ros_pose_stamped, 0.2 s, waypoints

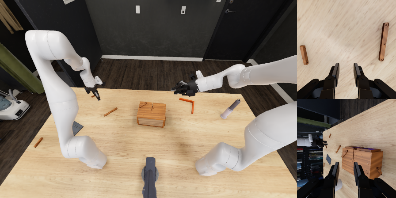R 422 -142 1063, 27 74 -62, 0 -64 -77, 30. L 501 458 873, 0 0 -100, -77 -64 0, 30. Camera -83 4 1581, 64 4 -77, 6 -100 0
right_pose: {position: {x: 0.4222, y: -0.1421, z: 1.0630}, orientation: {x: -0.898, y: 0.056, z: -0.122, w: 0.419}}
right_gripper: {position: 0.0303}
left_pose: {position: {x: 0.5014, y: 0.4579, z: 0.8725}, orientation: {x: 0.906, y: -0.423, z: -0.001, w: 0.000}}
left_gripper: {position: 0.0298}

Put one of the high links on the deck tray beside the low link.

right_pose: {position: {x: 0.4223, y: -0.1420, z: 1.0630}, orientation: {x: -0.898, y: 0.057, z: -0.122, w: 0.418}}
right_gripper: {position: 0.0298}
left_pose: {position: {x: 0.5104, y: 0.5043, z: 0.8612}, orientation: {x: 0.907, y: -0.422, z: -0.001, w: -0.001}}
